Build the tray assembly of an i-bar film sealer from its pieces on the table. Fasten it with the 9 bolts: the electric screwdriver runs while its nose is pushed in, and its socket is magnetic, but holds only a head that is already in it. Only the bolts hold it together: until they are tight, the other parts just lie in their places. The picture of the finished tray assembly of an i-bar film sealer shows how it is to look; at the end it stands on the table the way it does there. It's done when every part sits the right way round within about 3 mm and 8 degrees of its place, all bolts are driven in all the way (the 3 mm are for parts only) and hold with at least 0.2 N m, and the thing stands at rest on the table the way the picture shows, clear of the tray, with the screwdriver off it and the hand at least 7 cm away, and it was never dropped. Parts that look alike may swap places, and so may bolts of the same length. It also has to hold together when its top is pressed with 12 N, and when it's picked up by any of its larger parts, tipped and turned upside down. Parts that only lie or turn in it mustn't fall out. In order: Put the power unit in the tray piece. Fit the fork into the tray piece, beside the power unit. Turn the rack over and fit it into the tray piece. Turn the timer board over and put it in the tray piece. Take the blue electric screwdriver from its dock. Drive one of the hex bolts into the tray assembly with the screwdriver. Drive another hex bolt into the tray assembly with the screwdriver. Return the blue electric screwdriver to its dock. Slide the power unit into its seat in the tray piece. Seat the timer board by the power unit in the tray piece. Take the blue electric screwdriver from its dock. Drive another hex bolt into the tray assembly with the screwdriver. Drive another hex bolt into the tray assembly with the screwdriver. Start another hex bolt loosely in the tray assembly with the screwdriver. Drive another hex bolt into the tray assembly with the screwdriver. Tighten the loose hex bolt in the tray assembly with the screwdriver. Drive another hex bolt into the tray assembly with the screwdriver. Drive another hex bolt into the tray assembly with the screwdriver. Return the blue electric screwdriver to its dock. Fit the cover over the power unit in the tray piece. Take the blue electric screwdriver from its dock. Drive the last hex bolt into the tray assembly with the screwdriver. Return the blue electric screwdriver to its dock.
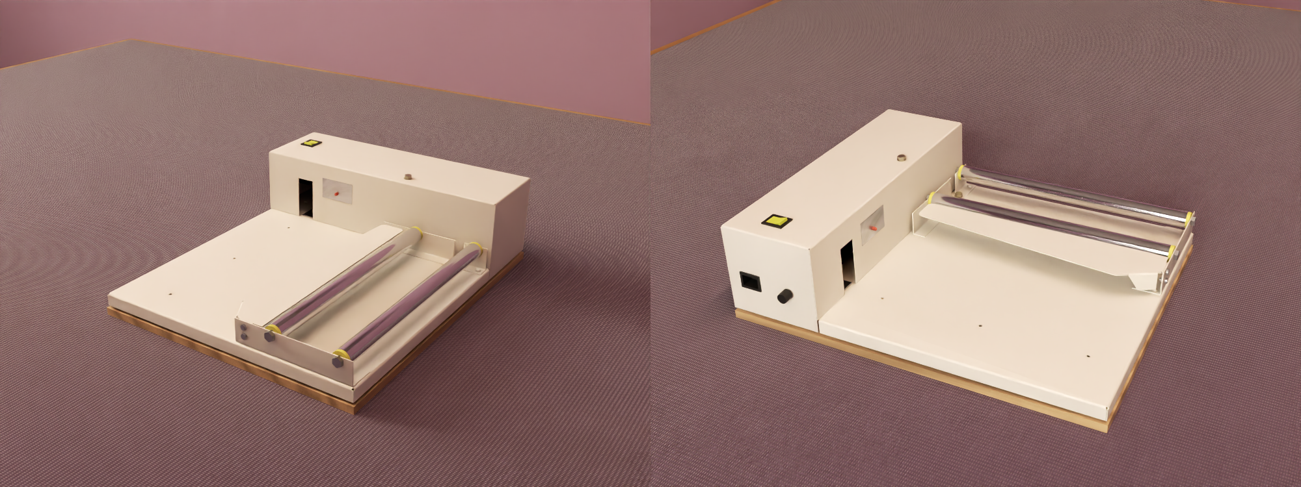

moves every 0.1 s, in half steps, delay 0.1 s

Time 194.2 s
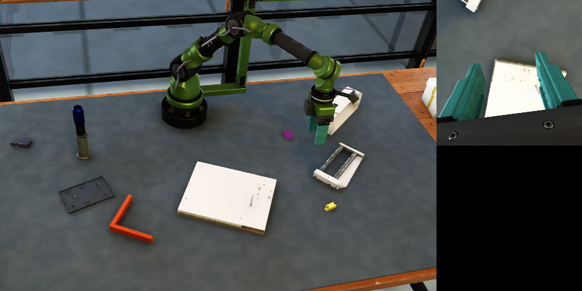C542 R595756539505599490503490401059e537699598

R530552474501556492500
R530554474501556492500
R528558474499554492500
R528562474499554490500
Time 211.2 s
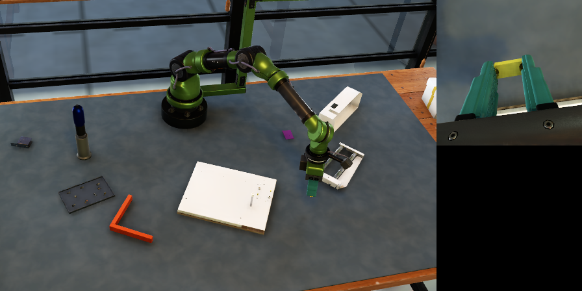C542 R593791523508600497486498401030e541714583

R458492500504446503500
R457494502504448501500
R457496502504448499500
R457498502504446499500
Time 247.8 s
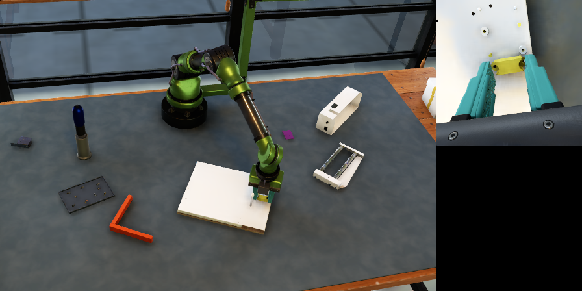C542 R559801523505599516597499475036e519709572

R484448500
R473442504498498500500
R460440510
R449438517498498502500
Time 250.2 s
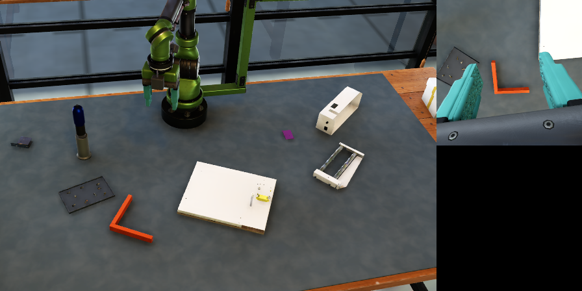C542 R475736551502600500599498484066e493678626

R413494532496498501500
R411496532496498501500
R411498530496498501500
R411502530496498501500
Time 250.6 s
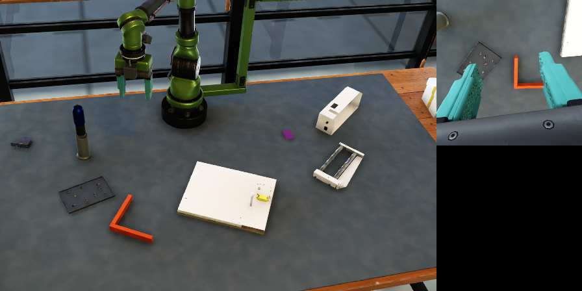C542 R455735558502600497599498485066e492678626

R411508530495498503500
R411514530495498503500
R415522528496498501500
R417528529496498501500
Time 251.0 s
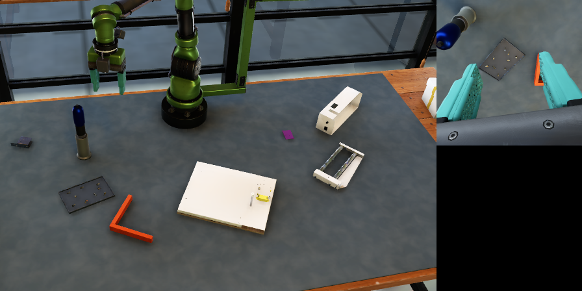C542 R435737564501600493599498487066e488679622

R417532531496498501500
R417534531496496501500
R417534529495496503500
R417534529495498503500
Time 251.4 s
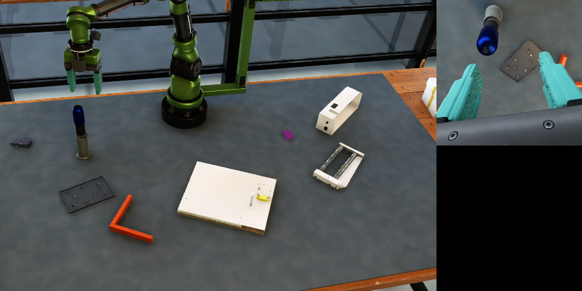C542 R417744571500600490599498490066e482681615

R421540527496500501500
R426546526496498501500
R426550526496498501500
R428554526496498501500e449530460
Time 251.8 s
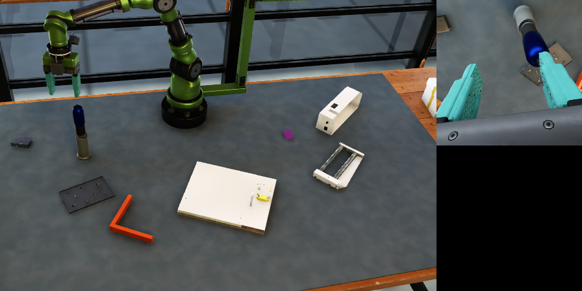C542 R399753576500599487600499491066e470685608

R432558523495498503500e452536457
R437558519495498503500e450542456
R436560523e446550456
R436560523496498501500e443558458
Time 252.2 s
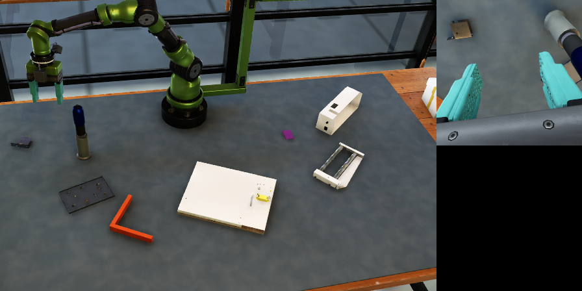C542 R384766582499599484600500493066e458695598

R434560525e441564461
R436560523496500501500e440568469
R443554520496500501500e447566478
R453546516498498502500e456560486
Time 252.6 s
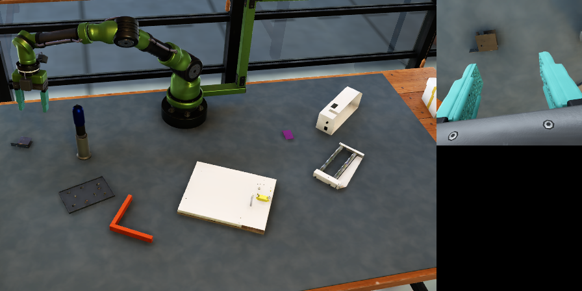C542 R370780587499598482600500494066e445710591

R464534511498498502500e467548489
R475524507
R487512504e490518497
hold
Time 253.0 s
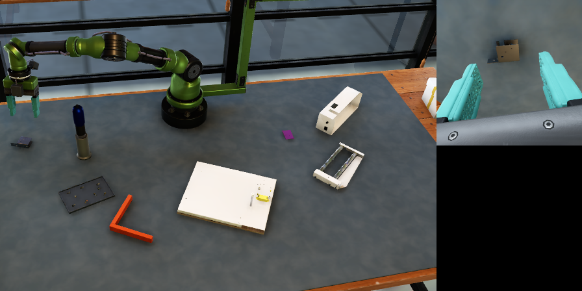C542 R363786589499598480600500495066e439718590

hold
hold
hold
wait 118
R500502498498500500486
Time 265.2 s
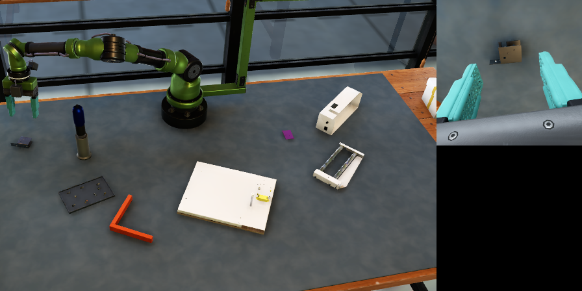C542 R363786589499598480600500495066e440718590

R499514494492504501500
R497526490486506502500e497510493
R498536484479508503500e496522487
R497544477477508503500e494528483
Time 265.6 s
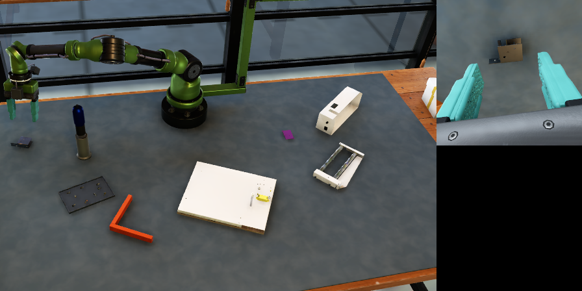C542 R363791587497595470600501491052e439720588

R496548473479508503500e493538481
R498548473484506502500e493544479
R499542480490504501500
R498536484494502501500
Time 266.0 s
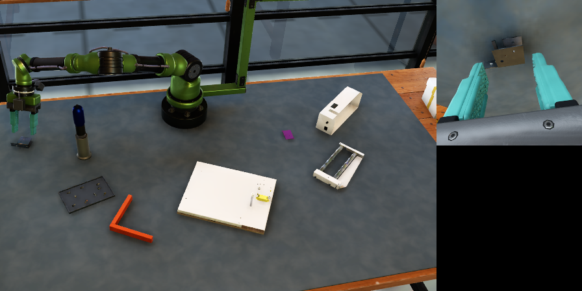C542 R362802582494591459599500486052e437728584

R498528488
R499522490
R501516492
R501510494
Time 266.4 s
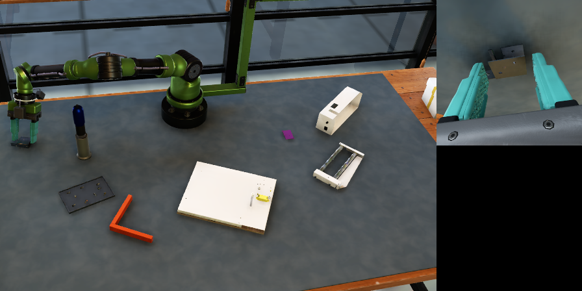C542 R362807579494591458599500486052e437731584

R500506498
R500502500
hold
R500500502500500500460
R500500500500500500460
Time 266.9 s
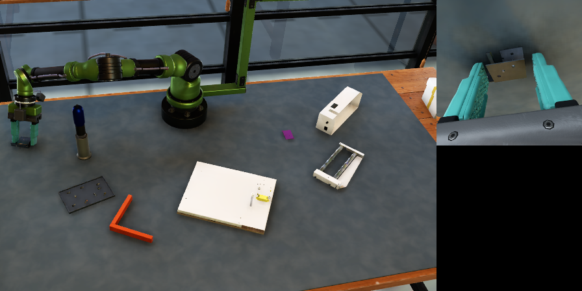C542 R362808579494591458599501486052e437731583

R500500500500500500460
R500498500500500500460
R500500500500500500490
R500500500500500500490
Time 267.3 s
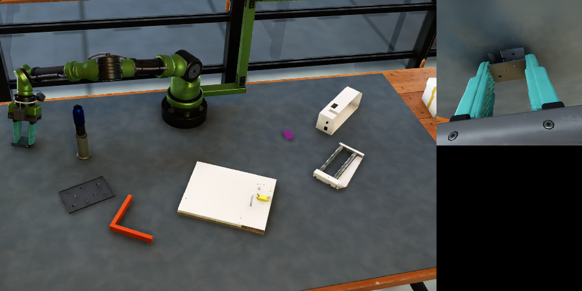C542 R362808579493591458599501486037e437731583

R500500500500500500490
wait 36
R500496500
R500490498
R503482492503502496500e505498495
R504476484503504492500
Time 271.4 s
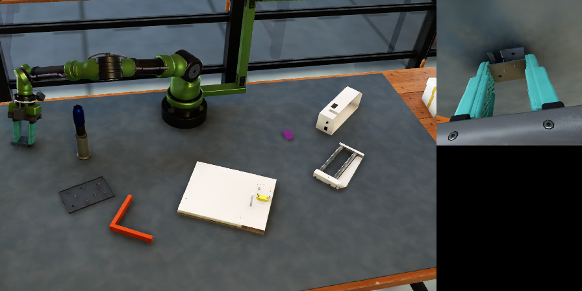C542 R362806579494591458599500486037e438730583

R510474469504506488500
R515472452506510483500
R519474436509512477500
R525476427512516471500e502524486
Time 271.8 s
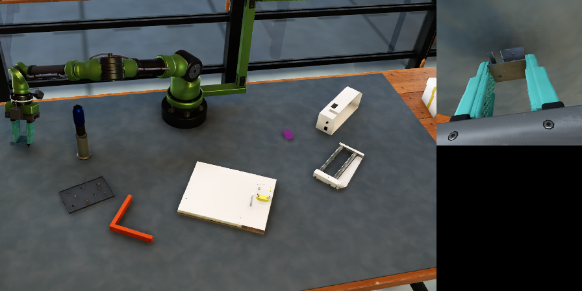C542 R365800570501593463597490479037e439731581

R531480422514518470500
R540484421516518470500
R547488426516518470500
R557490429516518470500
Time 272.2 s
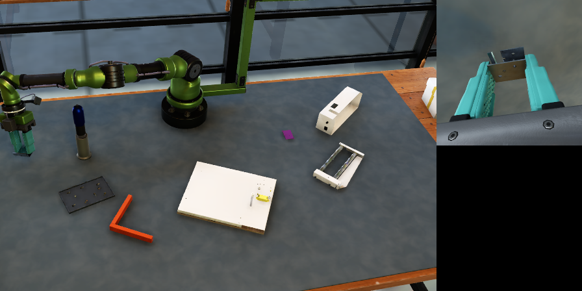C542 R373796553518594473589473464037e439737579

R564492436518518470500
R567490439518518470500
R574492446520518473500
R579490453522516473500
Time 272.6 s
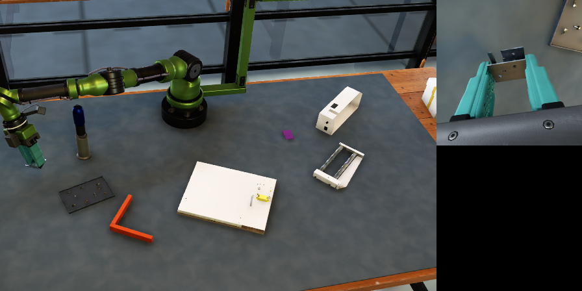C542 R387794539535592482576461448037e439741577

R585492458522516473500
R588496466522516473500
R591498472524516473500e534488473
R592498481526514475500
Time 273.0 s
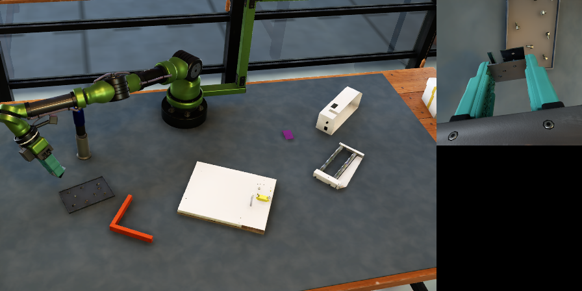C542 R406793531552585492560458432037e445741571

R593498487526514475500e537468479
R594502493526514475500e536460487
R595504501527512478500e536460489
R596506510527510478500
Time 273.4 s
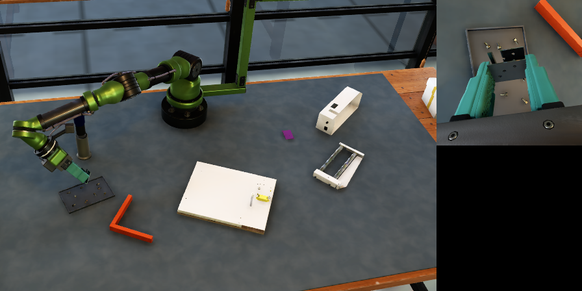C542 R427793528566575502544464418037e454733567

R593508517527510480500
R589510525527510480500e540472490
R586512532527508480500
R583514540527506482500
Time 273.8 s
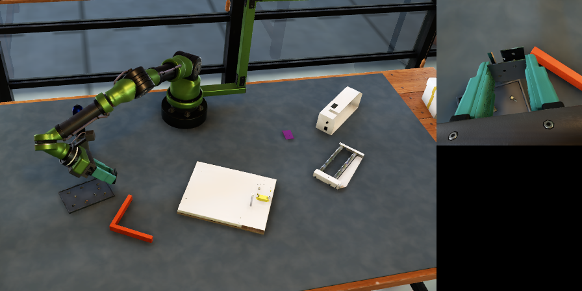C542 R447795533577563510531476408037e464727564

R580514546527506484500
R578514547525506483500
R568516544522506485500
R555520536520504489500
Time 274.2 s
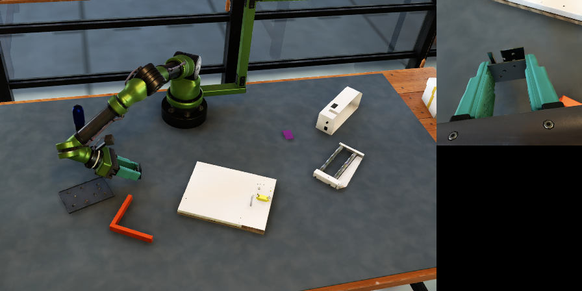C542 R464798542585550517524491403037e472724562

R541522526513502492500
R526522518509502493500
R511520510
R504516503
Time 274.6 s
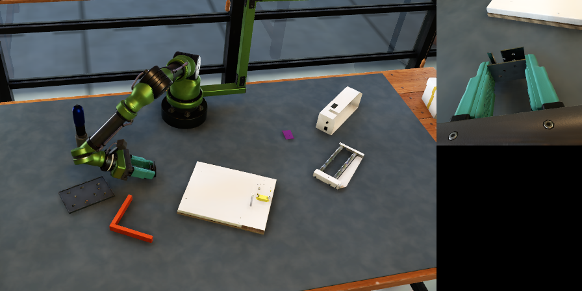C542 R472802547588543520522500402037e474727561

R502510500
R500504500
hold
hold
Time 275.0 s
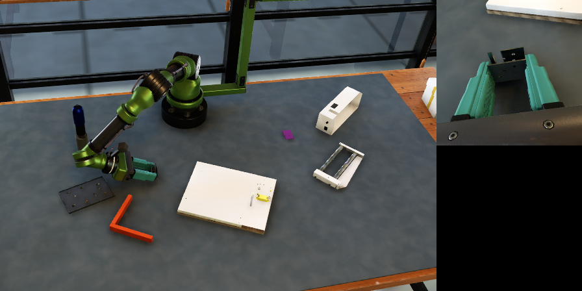C542 R472804548588543520522499402037e474728560

hold
R500500500
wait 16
R500502500
R500504500
R500506500
R500508500
R500508500
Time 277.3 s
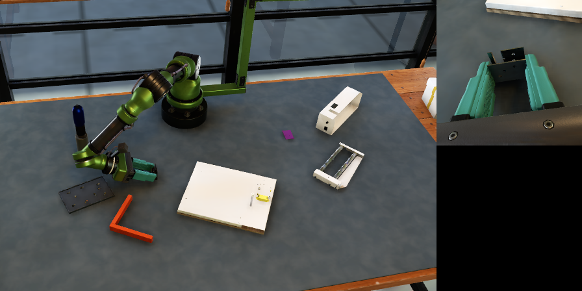C542 R472805548588543520522499402037e474729560

R502504500502500500515
hold
R500500500500500500500
hold
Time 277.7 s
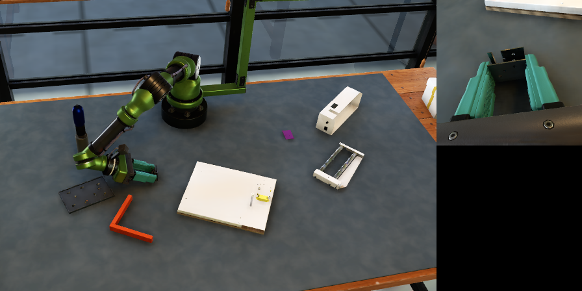C542 R473806548588543520522500402037e474729560

hold
hold
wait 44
R496498499
R488496498
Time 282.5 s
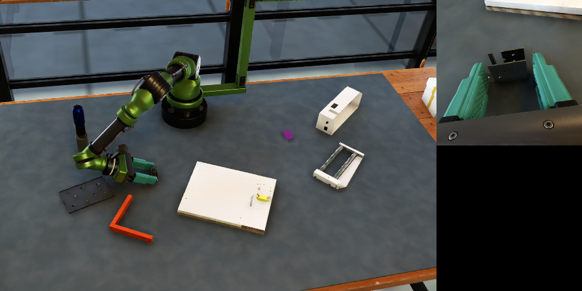C542 R473806548588543520522500402052e474729560

R478490497e488502502
R471484494498500502480
R471484494493496503500
R473482494487492506500
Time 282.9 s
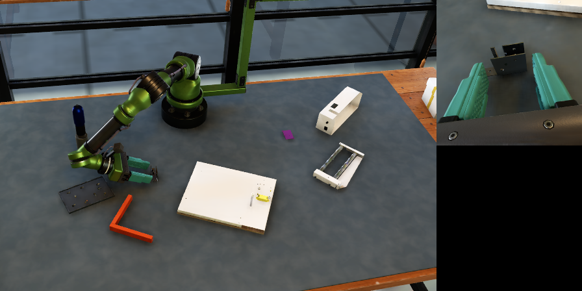C542 R467804547588544520522499403052e470728561

R480484495480488511500
R492488499473484516500
R504492501469478520500
R510494501465474521500
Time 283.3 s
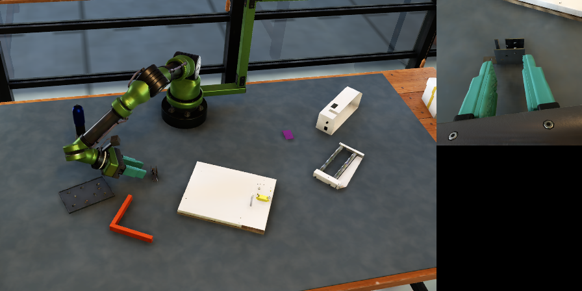C542 R464801546581555520533485407032e475722562

R512494504464470523500
R510492503466468524500
R510492503471466522500
R510492503473466522500e556464518
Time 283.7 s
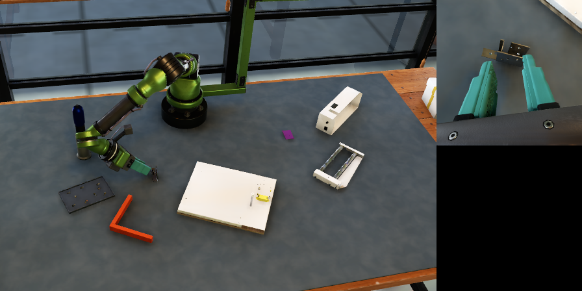C542 R466799547565573520557470424032e487712566

R510492503473464522500
R510492503475462523500
R508490503477460523500
R506490503481458523500
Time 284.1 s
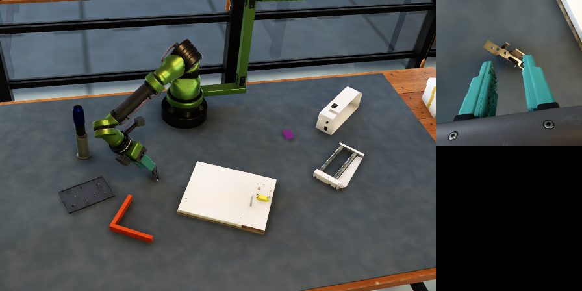C542 R469797547545587519581469450032e499704572

R506490503482458524500
R508490501484456524500e547472537
R510490501488456525500
R510490501491456523500
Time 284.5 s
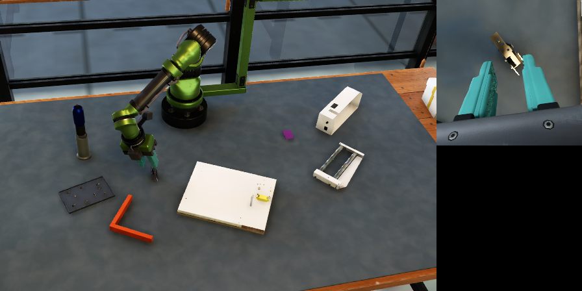C542 R470795548522596518597481484032e509697580

R508490501493460521500
R508490503495464520500
R506490503498470516500
R504494501500478512500
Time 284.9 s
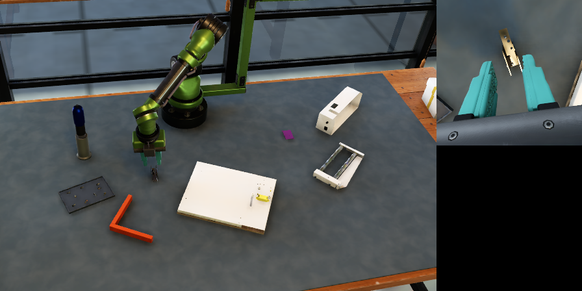C542 R472793548502599516599496514032e514693588

R502498500501488506500
R502498500500496502500
hold
hold
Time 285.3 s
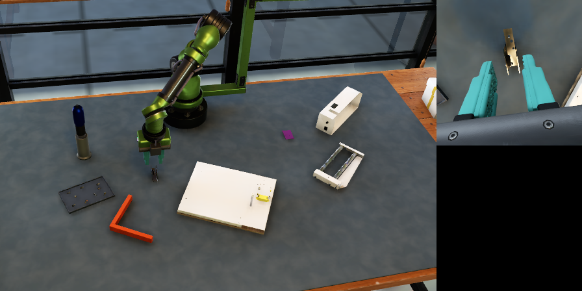C542 R472792548496599516598500521032e515693589

hold
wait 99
R500504498
R500514498e508510487
R501524496
